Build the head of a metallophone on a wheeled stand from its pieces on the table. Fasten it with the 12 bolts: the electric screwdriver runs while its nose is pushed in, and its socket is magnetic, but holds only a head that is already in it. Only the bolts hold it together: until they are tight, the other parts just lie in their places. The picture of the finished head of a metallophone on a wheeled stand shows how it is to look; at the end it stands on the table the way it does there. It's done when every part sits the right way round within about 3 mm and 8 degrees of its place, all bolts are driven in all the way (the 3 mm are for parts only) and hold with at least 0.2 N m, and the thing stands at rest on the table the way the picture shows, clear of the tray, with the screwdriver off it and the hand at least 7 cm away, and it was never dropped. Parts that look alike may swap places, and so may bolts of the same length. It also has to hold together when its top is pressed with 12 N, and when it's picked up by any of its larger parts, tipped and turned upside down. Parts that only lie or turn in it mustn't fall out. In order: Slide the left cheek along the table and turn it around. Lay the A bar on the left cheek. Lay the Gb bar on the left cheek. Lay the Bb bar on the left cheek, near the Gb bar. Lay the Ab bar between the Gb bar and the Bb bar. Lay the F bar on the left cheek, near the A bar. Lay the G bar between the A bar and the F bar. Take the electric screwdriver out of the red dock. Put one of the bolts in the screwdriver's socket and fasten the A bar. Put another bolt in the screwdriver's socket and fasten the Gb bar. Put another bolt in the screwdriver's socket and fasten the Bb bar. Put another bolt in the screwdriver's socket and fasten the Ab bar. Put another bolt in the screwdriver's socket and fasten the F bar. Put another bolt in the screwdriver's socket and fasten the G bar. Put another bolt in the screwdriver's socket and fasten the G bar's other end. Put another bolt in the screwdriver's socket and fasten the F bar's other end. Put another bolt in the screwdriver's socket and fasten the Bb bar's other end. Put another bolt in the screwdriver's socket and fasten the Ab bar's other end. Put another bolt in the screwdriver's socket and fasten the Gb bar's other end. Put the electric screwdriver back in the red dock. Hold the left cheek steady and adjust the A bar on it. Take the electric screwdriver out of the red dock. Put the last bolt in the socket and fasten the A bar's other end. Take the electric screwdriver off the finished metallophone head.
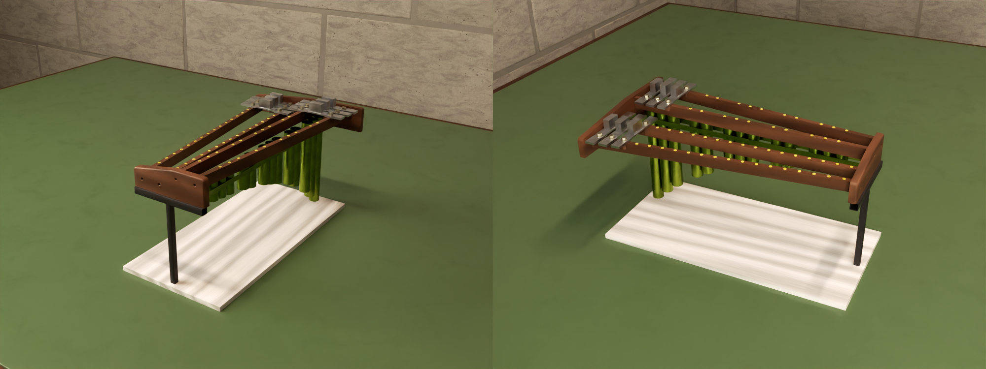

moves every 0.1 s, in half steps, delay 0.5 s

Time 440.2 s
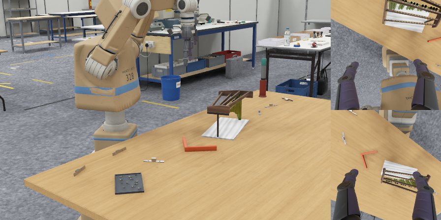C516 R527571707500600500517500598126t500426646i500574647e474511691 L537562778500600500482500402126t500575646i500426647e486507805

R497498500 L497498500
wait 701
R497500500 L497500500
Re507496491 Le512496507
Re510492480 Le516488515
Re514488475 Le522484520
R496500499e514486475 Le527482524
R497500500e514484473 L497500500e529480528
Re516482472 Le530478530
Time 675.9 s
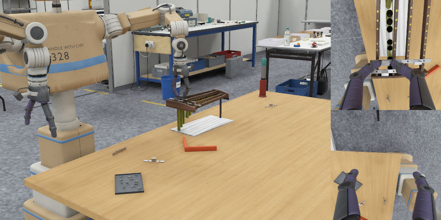C516 R398604585492600506423490563126t500426646i500574647e357509569 L519614730501600500572499431024t500520646i500480647e504525778

hold
hold
hold
hold
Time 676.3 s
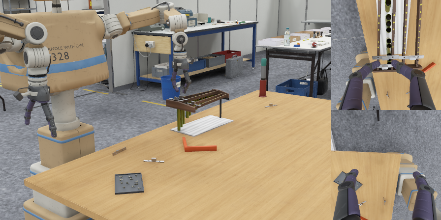C516 R398604585492600506423490563126t500426646i500574647e357509569 L520607730501600499572499431026t500521646i500479647e503523779

hold
hold
hold
hold
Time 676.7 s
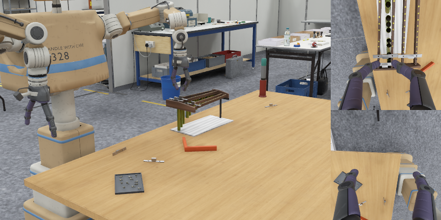C516 R398604585492600506423490563126t500426646i500574647e357509569 L519606730501600500572500431026t500521646i500479647e503523779

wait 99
B501500494
B503501480
B505502463
B507502448
B508502441
B509502439
B508502446
B506502459
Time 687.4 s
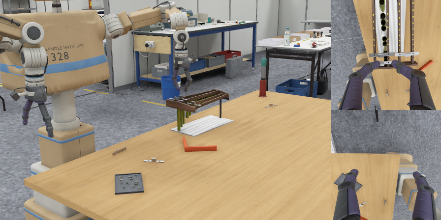C516 R393604585493600507427490567126t500426646i500574647e351509571 L522606722501600500568499427026t500521646i500479647e509523772

B503501476
hold
hold
hold
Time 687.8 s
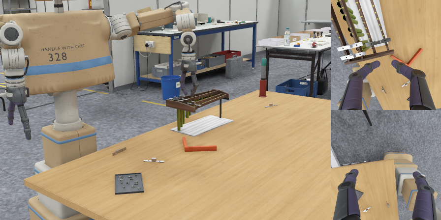C516 R378604584494600508439490579126t500426646i500574647e334509577 L528606698500600500555500416026t500521646i500479647e523523749

hold
hold
hold
hold
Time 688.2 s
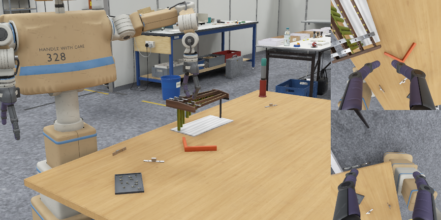C516 R374604584494600508442490581126t500426646i500574647e329509580 L529606692501600500551499414026t500521646i500479647e526523743

hold
hold
hold
hold
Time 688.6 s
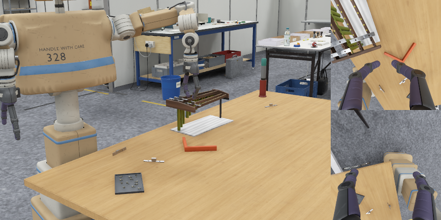C516 R374604584494600508442490581126t500426646i500574647e330509580 L529606692501600500551500414026t500521646i500479647e526523743

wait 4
L496496499t500506500i500495500
L489488489500496500500t500510500i500490500
L479484471500490500500
L465504450500480500500
L453530433500472500500
L448542427500468500500
L448544427498468499500
L448544430497468500500
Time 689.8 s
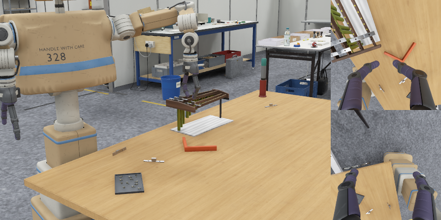C516 R374604584494600508442490581126t500426646i500574647e330509580 L528605690501600500553500415038t500528646i500473647e526521740

L447548428497468500500e488518405
L450548428497466500500
L451548426498466499500
L451546426498468499500
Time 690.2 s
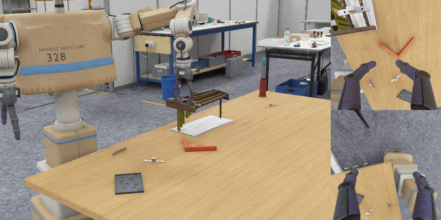C516 R374604584494600508442490581126t500426646i500574647e330509580 L519612676501600501569500427045t500531646i500469647e527521722

L450546428497468500500
L447544431497468500500
L445546430497468500500
L450546434498470499500
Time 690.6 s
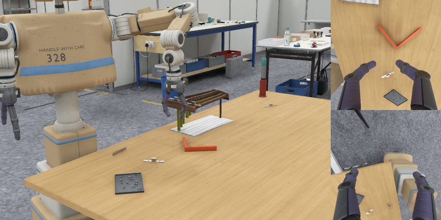C516 R374604584494600508442490581126t500426646i500574647e330509580 L507624659501600500586499448046t500531646i500469647e524526702

L458544440498474499500
L470542457498480499500
L483536477498488499500
L492522491497494500500
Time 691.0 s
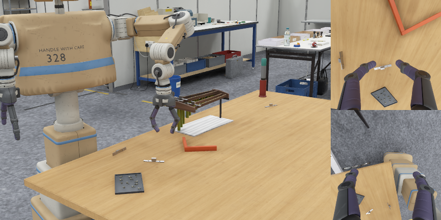C516 R374604584494600508442490581126t500426646i500574647e330509580 L498633645501600500594500467046t500531646i500469647e516535685

hold
hold
hold
hold
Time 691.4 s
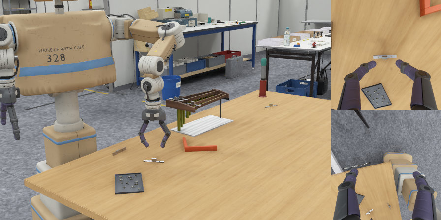C516 R373604584494600508442490581126t500426646i500574647e330509580 L490642634501600501599499484046t500531646i500469647e507544675

hold
hold
hold
hold
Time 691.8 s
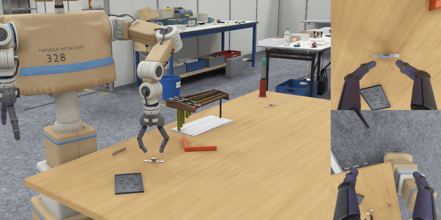C516 R374604584494600508442490581126t500426646i500574647e330509580 L489644633501600500599499486046t500531646i500469647e507545675

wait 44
L500500503
L501512506500502500500
L502530507500506500500
L502534507500506500500
L502530504e488516493
L500522503
L498516503
L498510503
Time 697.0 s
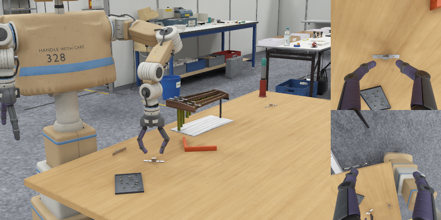C516 R374604584494600508442490581126t500426646i500574647e330509580 L490649633501600500599499483046t500531646i500469647e506547675

hold
hold
hold
hold
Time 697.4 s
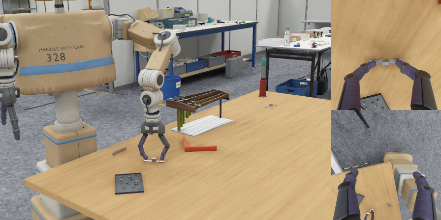C516 R374604584494600508442490581126t500426646i500574647e330509580 L490653633501600500598499482045t500531646i500469647e505550674

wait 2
L500500503
L500496503i500499501
hold
L500496503
Lt500495500i500505500
hold
Lt500495500i500506500
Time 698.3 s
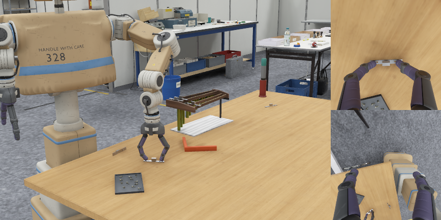C516 R374604584494600508442490581126t500426646i500574647e330509580 L490653633501600500598499482045t500531646i500469646e505550674

Lt500495500i500506500
Lt500495500i500506500
Lt500495500i500506500
Lt500495500i500506500
Lt500495500i500506500
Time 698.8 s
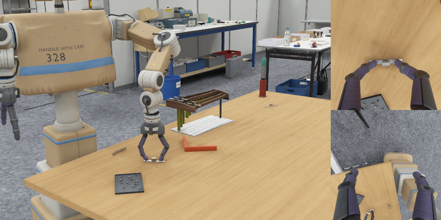C516 R374604584494600508442490581126t500426646i500574647e330509580 L490653633501600500598499482037t500527646i500473647e505549674

Lt500495500i500506500
Lt500495500i500506500
Lt500495500i500506500
Lt500498499i500504498
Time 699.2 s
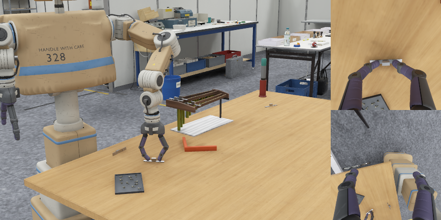C516 R374604584494600508442490581126t500426646i500574647e330509580 L490653633501600500598499482026t500522646i500479647e505549674

Lt500495497i500509496
Lt500491496i500514494
Lt500490496i500514494
Lt500490496i500514494
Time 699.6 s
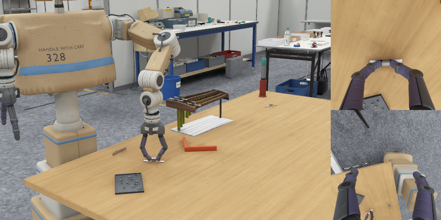C516 R374604584494600508442490581126t500426646i500574647e330509580 L490653633501600500598499482015t500516647i500485647e505549674

hold
hold
hold
hold
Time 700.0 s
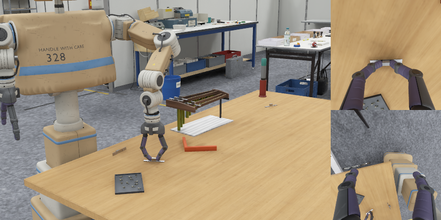C516 R374604584494600508442490581126t500426646i500574647e330509580 L490653633501600500598499482013t500515646i500486646e505549674

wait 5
L500494503
L499478502
L499460502
L499454502500502500500
L500458503
L500476503
hold
